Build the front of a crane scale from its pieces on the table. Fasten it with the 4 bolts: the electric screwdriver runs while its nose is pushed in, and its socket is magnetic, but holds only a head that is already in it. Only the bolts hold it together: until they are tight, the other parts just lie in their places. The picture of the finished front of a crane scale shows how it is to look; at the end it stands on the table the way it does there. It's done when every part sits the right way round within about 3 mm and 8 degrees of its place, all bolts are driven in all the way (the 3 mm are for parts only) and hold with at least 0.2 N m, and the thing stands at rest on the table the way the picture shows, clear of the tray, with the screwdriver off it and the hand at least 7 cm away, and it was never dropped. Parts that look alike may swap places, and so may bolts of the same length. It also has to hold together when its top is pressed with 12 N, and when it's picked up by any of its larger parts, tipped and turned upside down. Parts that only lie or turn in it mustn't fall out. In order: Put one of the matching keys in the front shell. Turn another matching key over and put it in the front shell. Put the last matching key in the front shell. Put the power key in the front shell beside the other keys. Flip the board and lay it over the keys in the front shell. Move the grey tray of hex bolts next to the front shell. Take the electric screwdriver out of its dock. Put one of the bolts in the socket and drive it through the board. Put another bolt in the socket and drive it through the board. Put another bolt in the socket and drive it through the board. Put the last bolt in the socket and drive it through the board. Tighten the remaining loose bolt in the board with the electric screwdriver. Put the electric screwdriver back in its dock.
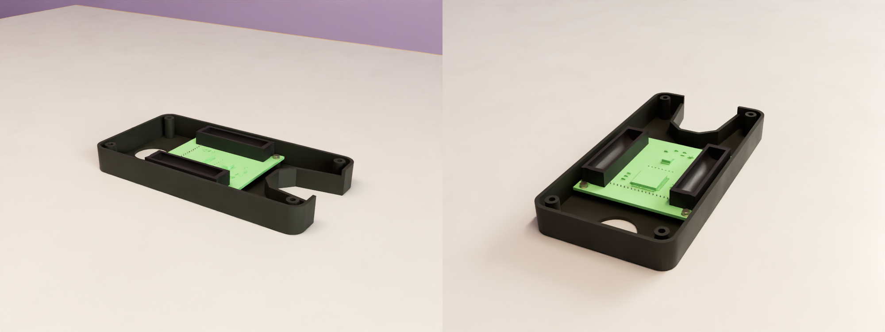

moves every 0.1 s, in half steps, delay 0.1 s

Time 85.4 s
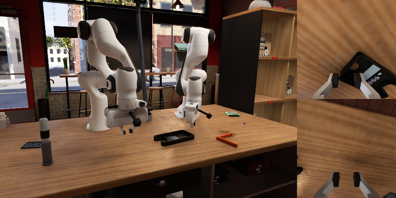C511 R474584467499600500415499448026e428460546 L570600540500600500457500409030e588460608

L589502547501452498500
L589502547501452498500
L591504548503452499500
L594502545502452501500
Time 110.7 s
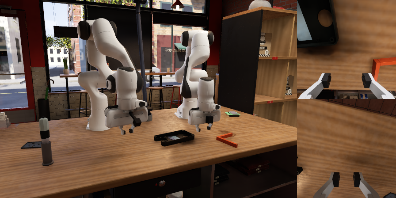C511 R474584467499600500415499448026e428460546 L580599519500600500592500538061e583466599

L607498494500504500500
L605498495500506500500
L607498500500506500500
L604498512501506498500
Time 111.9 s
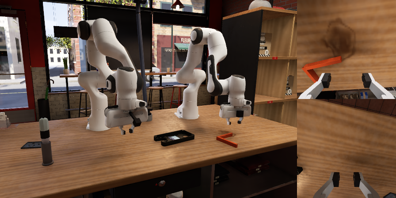C511 R474584467499600500415499448026e428460546 L632598545500600499597500524061e600460611

L543502597502508501500
L544502595502508501500
L544500595500506500500
L544500595500506500500
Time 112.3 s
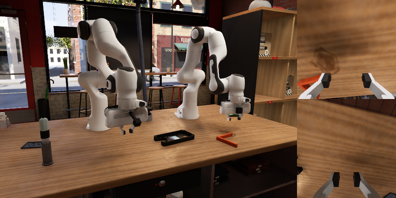C511 R474584467499600500415499448026e428460546 L642598566500600500598500518061e602457620

L544502595502506501500
L546502596503506499500
L547502594503508499500
L547500594500508500500
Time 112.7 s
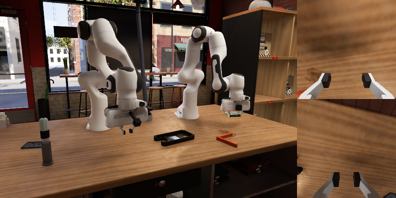C511 R474584467499600500415499448026e428460546 L651598586500600500599500513061e603455628

L544500595500506500500
L544500595501506498500
L547500594503506499500
L548500597502506501500
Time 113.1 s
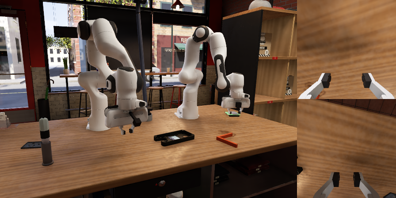C511 R474584467499600500415499448026e428460546 L660598606500600499600500506061e604454634

L546500596500506500500
L543500597501506498500
L542500594503506499500
L543500592502508501500
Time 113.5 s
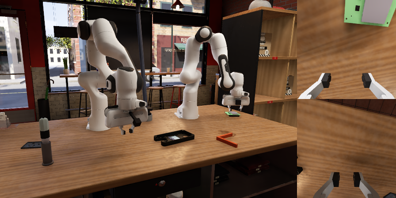C511 R474584467499600500415499448026e428460546 L670598626500600499600500501061e607454639

L545500589502508501500
L541500583
L533500566501504498500
L524500550
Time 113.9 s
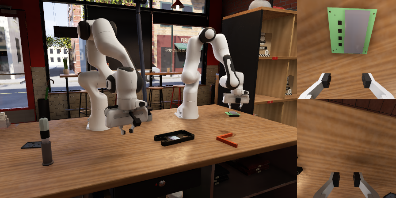C511 R474584467499600500415499448026e428460546 L678598644499600500600501496061e611455642

L518500534503502499500
L514500523
L512500518
L507502514500500500500
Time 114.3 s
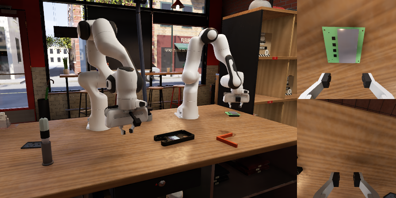C511 R474584467499600500415499448026e428460546 L682597651500600500600500494061e614456643

hold
L502500501
hold
hold
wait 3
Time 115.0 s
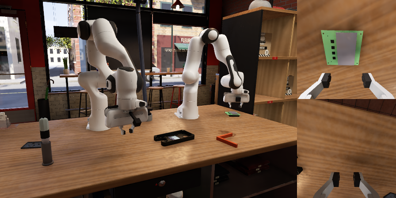C511 R474584467499600500415499448026e428460546 L683598653500600500600500494061e615456643

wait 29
L499502502
L499508506
L500514511499502502500
L502520516
L502528520501502503500
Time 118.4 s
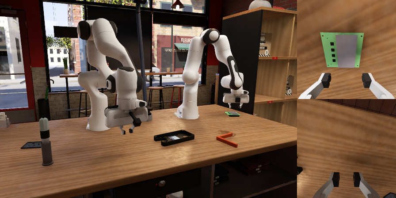C511 R474584467499600500415499448026e428460546 L683599654499600500600501493061e617457642

L501536524
L499536522
L498530514
L499524506
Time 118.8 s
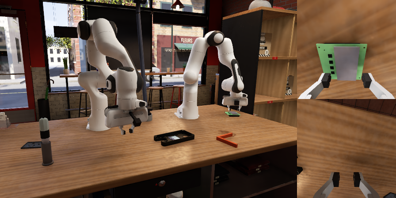C511 R474584467499600500415499448026e428460546 L683607659498600500600502493061e624461641

L501518503
L502512501
L500508500
L498508499
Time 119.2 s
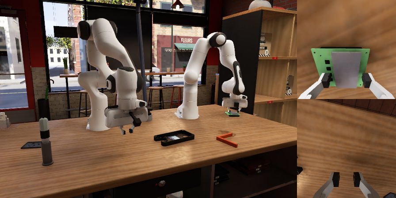C511 R474584467499600500415499448026e428460546 L683610659498600500600502493061e629463641

L500506500
L500506500
hold
L500504500
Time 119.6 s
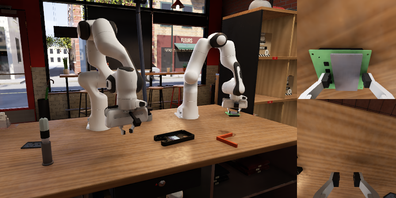C511 R474584467499600500415499448026e428460546 L683611659498600500600502493061e630464641

hold
hold
hold
hold
Le498498519
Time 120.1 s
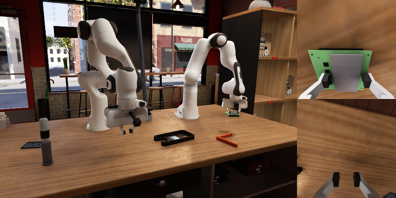C511 R474584467499600500415499448026e428460546 L683612659498600500600502493061e631464641

hold
L500500500500502500460
L500500500500502500460
L499500502500500500460
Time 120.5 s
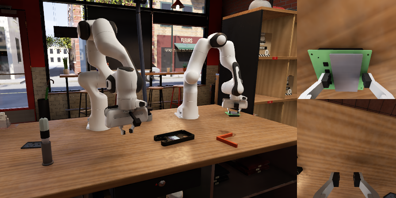C511 R474584467499600500415499448026e428460546 L683612659498600500600502492060e630464643

hold
L500500500500500500460
L500500500500500500490
L500500500500500500490
L500500500500500500490
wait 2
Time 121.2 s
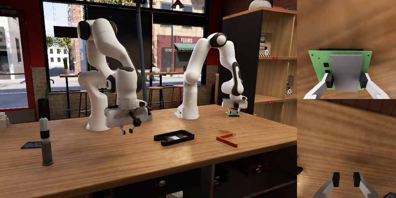C511 R474584467499600500415499448026e428460546 L683612659498600500600502492049e630464643

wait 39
R502500501501502498503 L500498500
R505498504502506494500 L500486500
R512496507505514489500 L500470500
R520494513508522482495 L501452498
R528494521513528475500 L497440497
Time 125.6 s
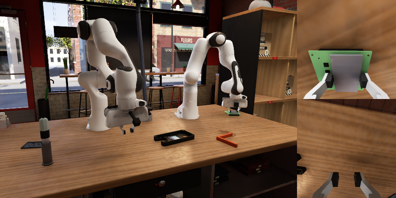C511 R476583468503600502412504453029e428460547 L683609659498600500600502492049e627462643

R537492527520538469500 L486426483498498504500
R548488531527548463500 L470422468498496510500
R551486533532550461500 L451442446495496517500
R551488533537548464500 L436468431492494523500
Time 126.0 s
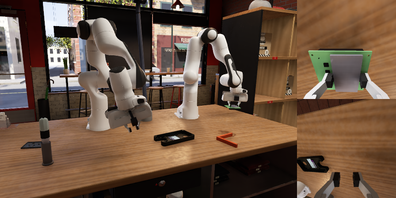C511 R483582473527596511406528480024e427459548 L680594656495600500600505494049e610454647

R551490533542546463500 L428486419492494525500
R549488532545544465500e486506483 L429488417492494525500
R549484532549542467500 L427490417492494525500
R549482532553538468500 L425488416490494524500
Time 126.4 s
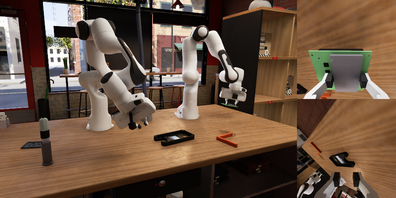C511 R494579480556580522418551524024e425459546 L665590640480598494598520498049e598452649

R549484532555534467500 L427488416490494524500
R549484534559530469500 L427488416492494525500
R550486535561526470500 L427490417493494525500
R549484534563524470500 L429490417493494525500
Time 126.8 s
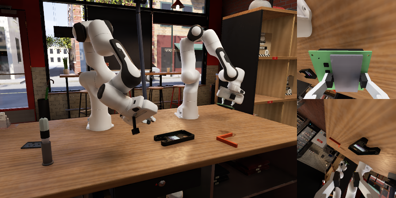C511 R504576487579554531441549564024e423462541 L650587623464592488593536501049e592451650

R549486534565518471500 L427492417491494527500
R547486533566514472500 L425492416491494527500
R553488534563508475500 L427492416492494525500
R557488535555504478500e489546445 L430492415493494525500
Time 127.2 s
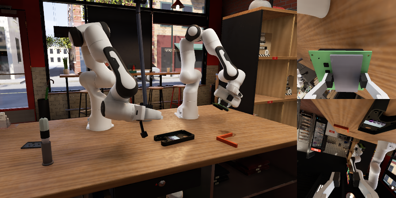C511 R515573494591521535461523589024e420468532 L635586605449584482585552503049e591451648

R554492532538502483500 L429492413493494525500
R543498521517502490500 L427490412493494525500
R535500515 L428488415493494525500
R526502511 L429488417493494527500
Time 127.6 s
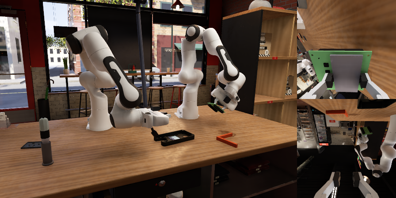C511 R526571500593500536464501593024e420475524 L620584587436573477575566504049e593451642

R518500508500500500500 L429490417493494527500
R512500507 L426490418493494525500
R507500503 L427490417495494526500
R502500501 L427490417495494526500
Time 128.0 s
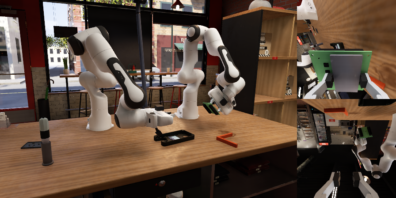C511 R530571502593499536464501593024e422476523 L604581570424559473561579504049e596452634

L430492415495494526500
L430492415495494526500
L431490416495496526500
L431488418495496526500
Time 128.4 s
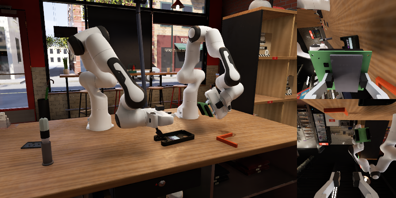C511 R531571502593499536464501593024e422476523 L589579553416544469545589503049e598455623

L428488419495496526500
L426490418495496526500
L426490418495496526500e512530446
L426488418498496525500
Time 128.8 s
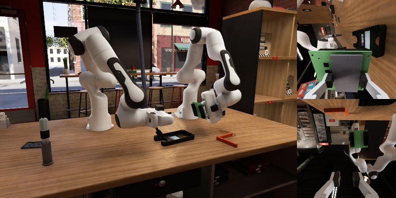C511 R531571502593500536464501593024e422476523 L574577536410527467528596502049e600460611

L427488417498496525500
L429488417497496527500
L428492424497496523500
L429494433497496518500
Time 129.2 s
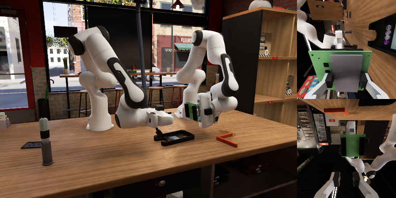C511 R531571502593500536464501593024e422476523 L559574519407509466510600501049e601467600

L436496451497498512500
L449498467499498508500
L463498480
L471500487
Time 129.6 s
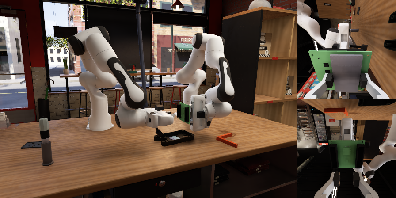C511 R531571502593500536464501593024e422476523 L546573508406500465500600499049e600473592

L480500491
L485502494
L493500497
hold
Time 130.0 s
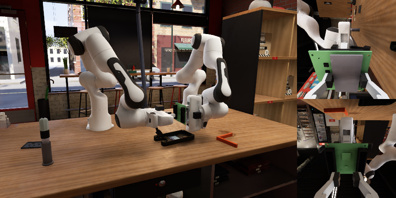C511 R531571502593499536464501593024e422476523 L541573506406499465500600499049e599474591

hold
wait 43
R502500501
R508500501
R515498504503498499500
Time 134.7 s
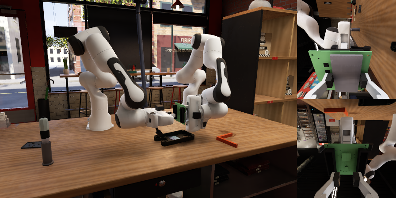C511 R531571502593499536464501593024e422476523 L541573506407499464500600499049e599474591

R521498507
R523498508
R522498509
R520498509501500498500
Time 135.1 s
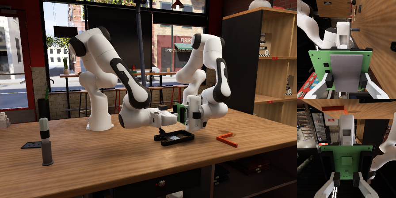C511 R535571504593499537463500593024e423477522 L541573506407499464500600499049e599474591

R517498505
R513500506
R509500504
R506500502
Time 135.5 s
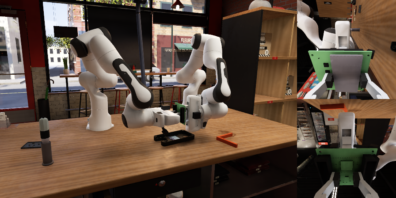C511 R539570505593498537463500593024e425478521 L541573506407499464500600499049e599474591

hold
hold
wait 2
Re512492507
R500500500500500500518
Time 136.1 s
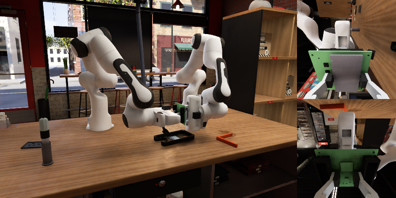C511 R539570505593498537463500593024e425479521 L541573506407499464500600499049e599474591

hold
hold
hold
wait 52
L500500500500500500514
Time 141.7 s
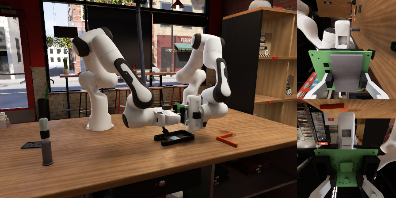C511 R539570505593498537463500593036e427478522 L541573506407499464500600499049e599474591

L500500500500500500512
hold
hold
hold
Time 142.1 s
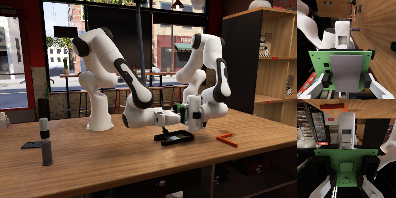C511 R539570505593498537463500593036e427478522 L541573506407499464500600499061e599474591

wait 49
R494500498 L506500502
R483500493 L517500507
R475504492488500502500 L532500512
R476506496472500503500 L547500518
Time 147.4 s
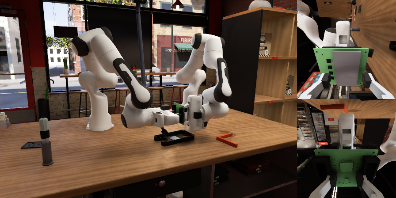C511 R537571504593498536464501593036e426477522 L543573507407499464500600499061e599473591

R486510507453498504500 L565502521500500496500
R496516515437494506500 L583502525499500487500
R505518519425490507500 L594506525497502472500
R507518520423486508500 L598508525494504454500
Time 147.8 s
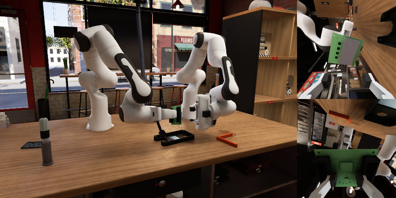C511 R534573506592515536461534585036e427472528 L558574512407506464507600499061e602471595

R507520520424482509500 L595514523491508440500
R507518520426478510500 L591518517491512431500
R507518520428474511500 L588522514494516428500
R507518520430470511500 L591518511495520426500
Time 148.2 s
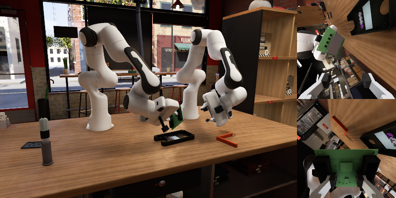C511 R535577510585540534448571548036e433467536 L578577517415543468548587491061e600464605

R507520520432468512500 L595518512497522425500
R507518520433464510500 L596518515499526426500
R504518521436458512500 L593516516502530429500
R504520521437456514500 L596514515506532431500
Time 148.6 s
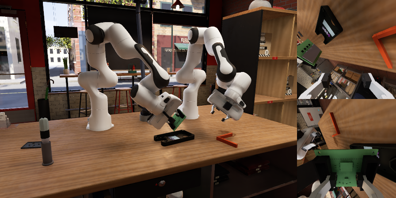C511 R537581514574561529438578494036e438464542 L598581520443580479582552478061e596460611

R504520521442454514500 L590512513509530434500
R504518521444450515500 L583510509511530439500
R505518519447446517500 L567506507510526450500
R507516520449444517500 L551504507509520463500
